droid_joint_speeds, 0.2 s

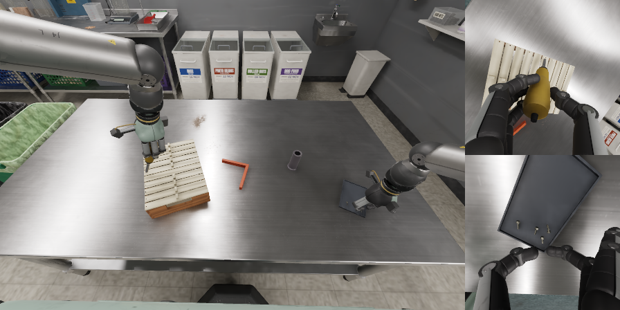R joints 99 70 -130 92 -58 2 -166, 454 -502 27, 0 1 -100, 12 -99 -1, 11, tips 0 -15 128, 23 100 132, 0 13 131, -23 99 133. L joints 126 29 -133 105 -75 11 11, 554 285 250, 12 31 -94, 81 52 28, 30, tips 0 19 144, 23 -13 144, 0 -29 146, -23 -14 145. Torso joints 730. Base. Camera 134 0 694, 66 1 -75, 2 -100 0

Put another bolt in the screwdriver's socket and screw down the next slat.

[0.00, 0.00, 0.00, 0.00, 0.00, 0.00, 0.00, 0.91, 0.000, 0.000, 0.000, 0.000, 0.000, 0.000, 0.000, 0.000, 0.000, 0.000, 0.000, 0.000, -0.01, 0.00, -0.01, -0.01, 0.01, -0.01, -0.01, 0.88, 0.000, 0.000, 0.000, 0.000, 0.000, 0.000, 0.000, 0.000, 0.000, 0.000, 0.000, 0.000, 0.000, 0.000, 0.000, 0.00]
